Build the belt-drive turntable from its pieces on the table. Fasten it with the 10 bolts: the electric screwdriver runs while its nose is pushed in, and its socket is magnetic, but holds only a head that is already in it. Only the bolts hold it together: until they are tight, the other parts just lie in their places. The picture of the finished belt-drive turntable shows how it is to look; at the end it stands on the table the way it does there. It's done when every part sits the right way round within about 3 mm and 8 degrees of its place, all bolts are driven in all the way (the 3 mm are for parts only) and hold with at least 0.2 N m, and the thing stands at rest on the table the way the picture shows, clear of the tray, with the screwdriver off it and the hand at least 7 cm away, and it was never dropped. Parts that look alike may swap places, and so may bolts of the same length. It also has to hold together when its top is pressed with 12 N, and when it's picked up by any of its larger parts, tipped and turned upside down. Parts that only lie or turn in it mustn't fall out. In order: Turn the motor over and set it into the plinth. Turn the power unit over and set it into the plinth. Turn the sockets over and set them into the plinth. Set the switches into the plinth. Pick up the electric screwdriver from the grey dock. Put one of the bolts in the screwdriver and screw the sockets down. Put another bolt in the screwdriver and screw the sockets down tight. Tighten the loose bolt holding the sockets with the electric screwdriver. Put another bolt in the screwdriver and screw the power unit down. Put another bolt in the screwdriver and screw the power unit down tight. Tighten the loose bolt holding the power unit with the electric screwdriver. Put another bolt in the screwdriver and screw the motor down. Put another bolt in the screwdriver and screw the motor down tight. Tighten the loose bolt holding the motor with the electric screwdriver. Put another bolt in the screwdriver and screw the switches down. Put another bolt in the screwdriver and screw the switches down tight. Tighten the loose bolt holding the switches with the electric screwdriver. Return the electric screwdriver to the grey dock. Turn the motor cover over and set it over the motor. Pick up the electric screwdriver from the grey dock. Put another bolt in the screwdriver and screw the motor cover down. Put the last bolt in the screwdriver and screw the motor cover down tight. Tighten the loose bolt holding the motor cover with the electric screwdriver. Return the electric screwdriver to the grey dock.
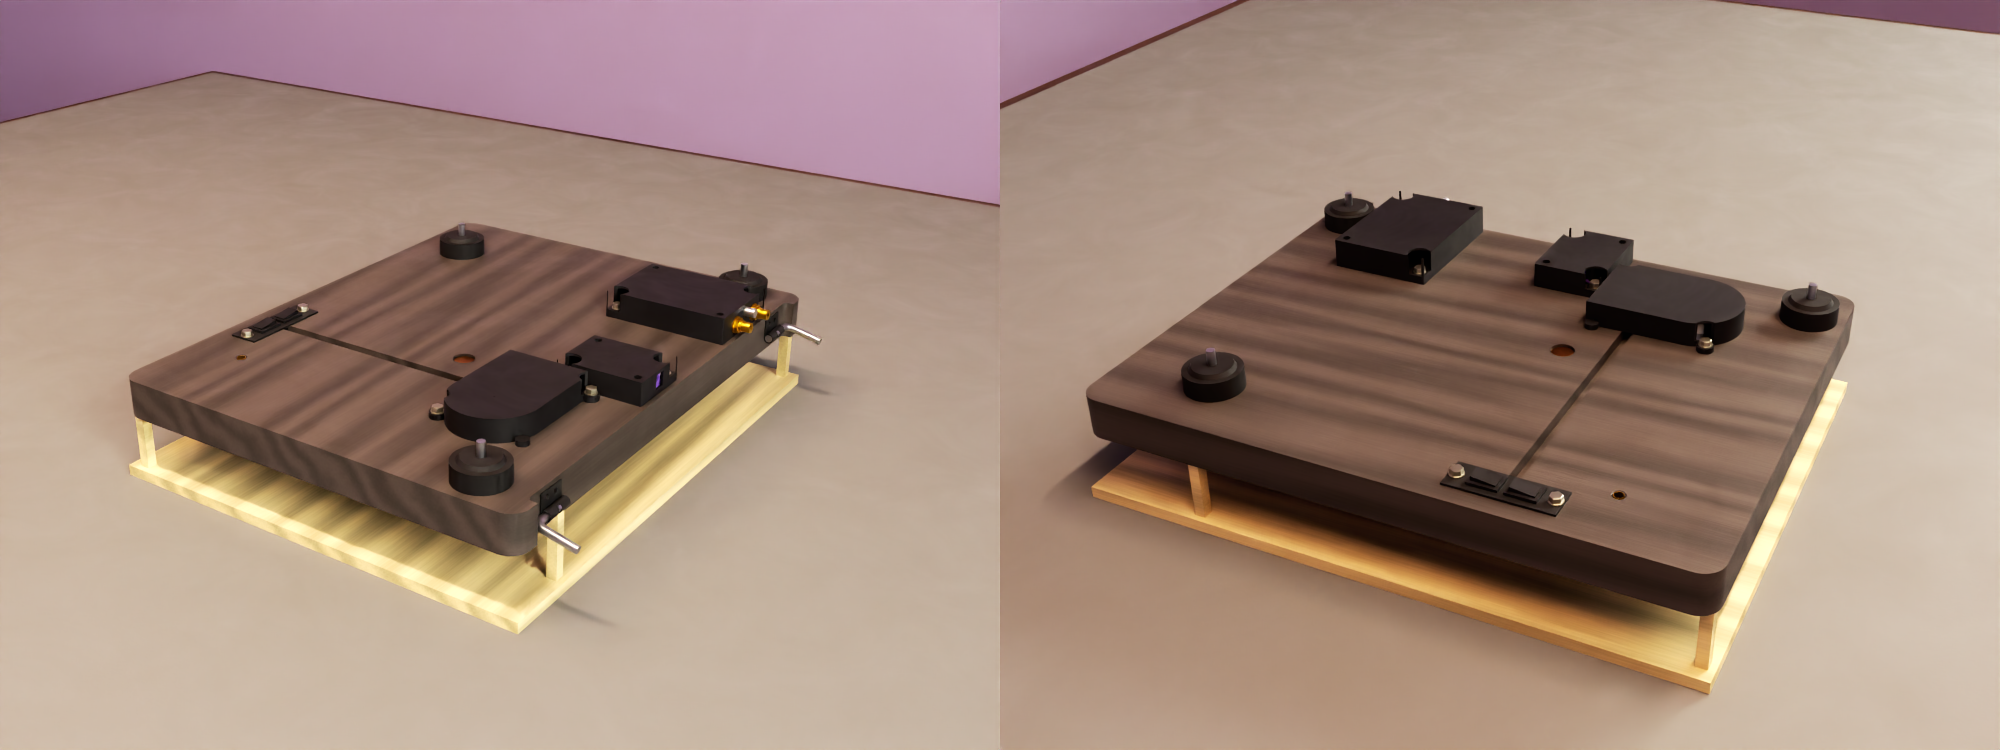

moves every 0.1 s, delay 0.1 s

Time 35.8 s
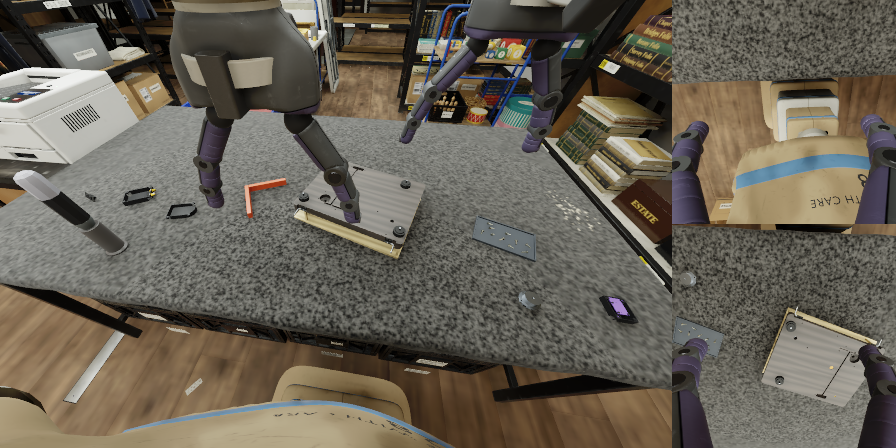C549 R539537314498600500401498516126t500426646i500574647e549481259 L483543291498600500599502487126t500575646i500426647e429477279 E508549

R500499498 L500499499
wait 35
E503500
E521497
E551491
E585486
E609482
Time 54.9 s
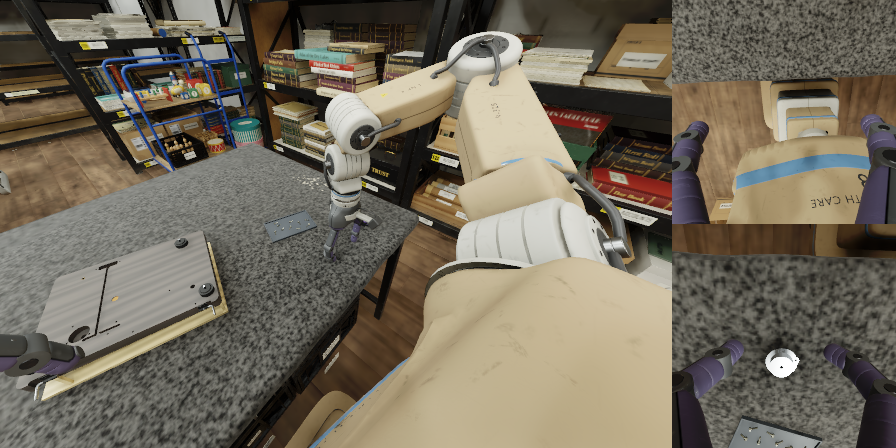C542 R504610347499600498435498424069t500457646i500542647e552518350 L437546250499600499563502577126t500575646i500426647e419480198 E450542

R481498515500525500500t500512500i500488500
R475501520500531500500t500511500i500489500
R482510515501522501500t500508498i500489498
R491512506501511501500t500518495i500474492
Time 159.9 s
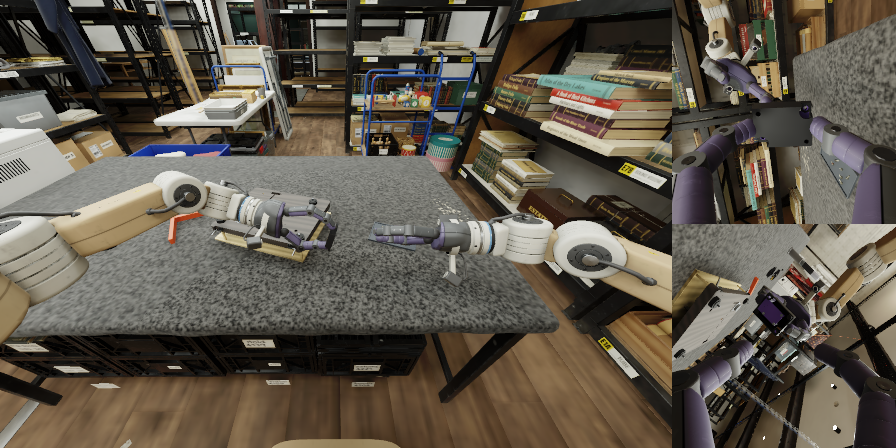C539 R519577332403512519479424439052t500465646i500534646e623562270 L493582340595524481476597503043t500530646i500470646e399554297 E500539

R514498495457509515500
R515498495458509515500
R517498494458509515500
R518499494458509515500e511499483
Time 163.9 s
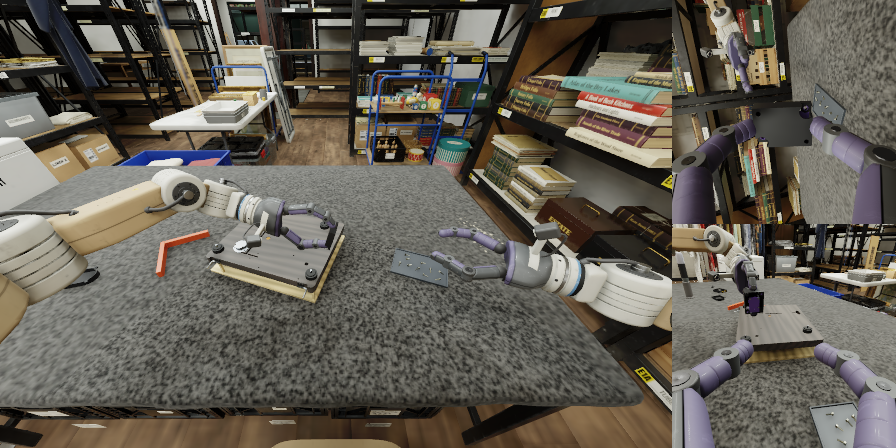C539 R546575324416510553554500584052t500465646i500534646e637555241 L493581340595524481476597503043t500530646i500470646e399554297 E500539

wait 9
L498499498499500501500
L497499498497499504500
L495500498494498508500
L492502498491497512500
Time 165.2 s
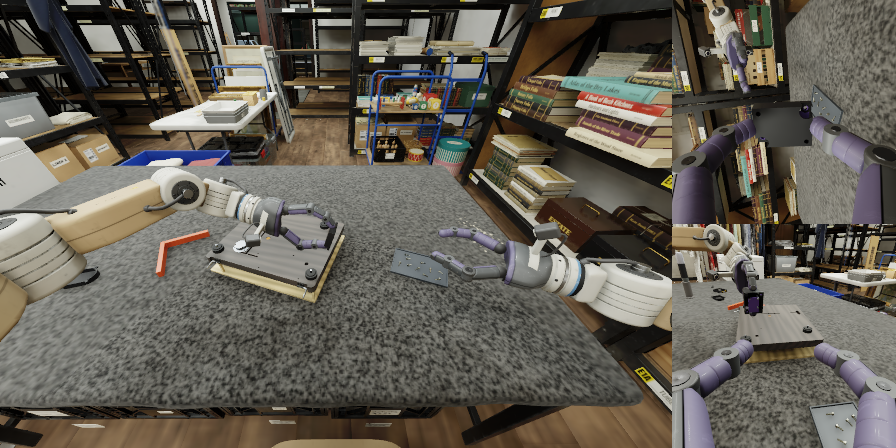C539 R546575324416510553554500584052t500465646i500534646e637555241 L493581340595525481474597501043t500530646i500470646e399553297 E500539

L489502498488496516500
L488502498486496519500
L488503498486495520500
L488503498487494519500
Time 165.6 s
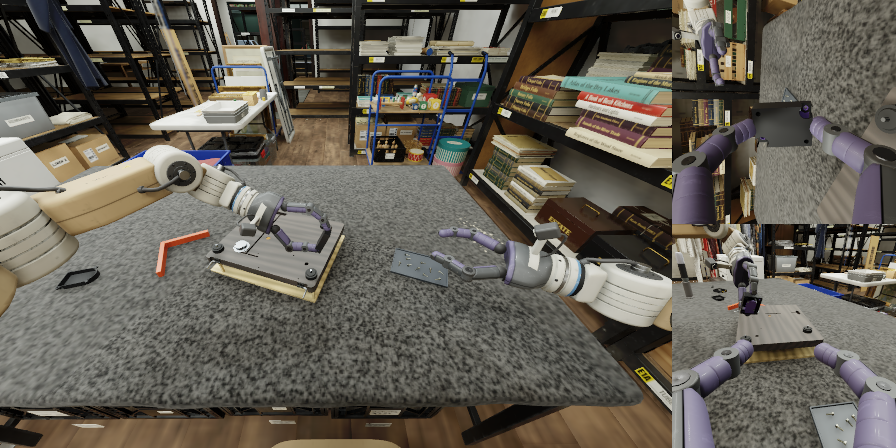C539 R546575324416510553554500584052t500465646i500534646e637555241 L488583340588544480453586482043t500530646i500470646e401544299 E500539

L486503499487493519500
L484503500488492520500
L483503501490490521500
L481504501492488521500
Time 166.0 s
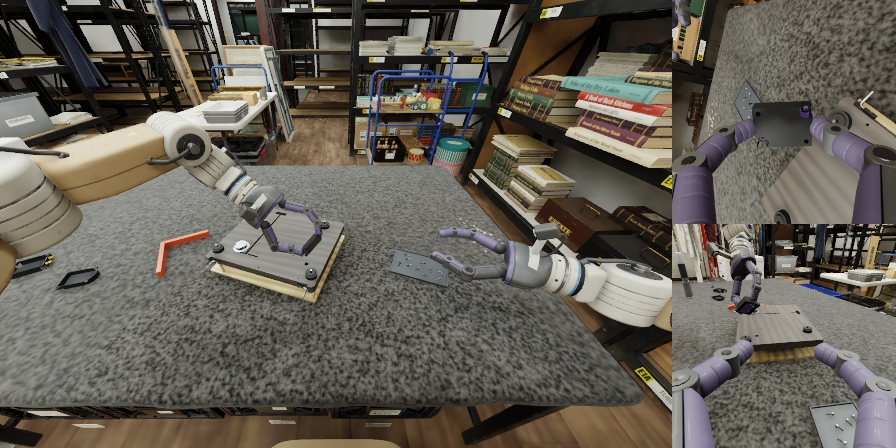C539 R546575324416510553554500584052t500465646i500534646e637555241 L482586340576561479436567463043t500530646i500470646e409534300 E500539

L479504501493486522500e517479499
L478504502493485521500e518478498
L478505503494485521500e519479497
L477505504496484521500
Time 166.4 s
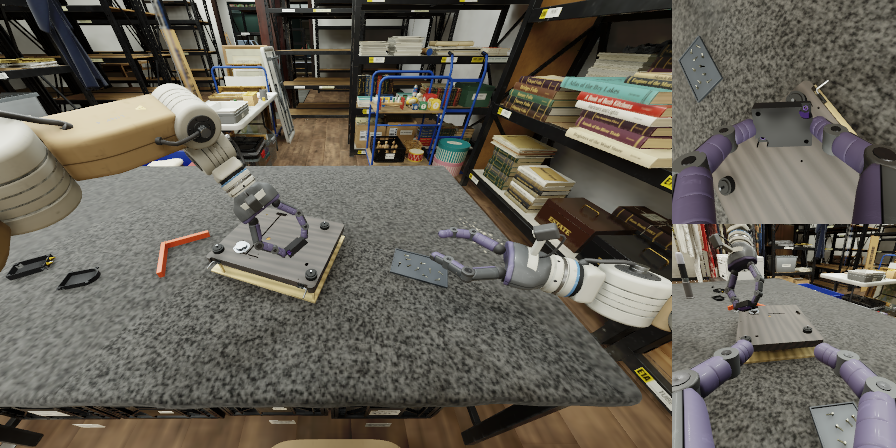C539 R546576325416510553554500584052t500465646i500534646e637556241 L472590342554582483428535440043t500530646i500470646e415526300 E500539

L476504504498482520500e513487497
L475503505500481519500
L474505505502481519500e510491498
L473505505502480519500e511491497
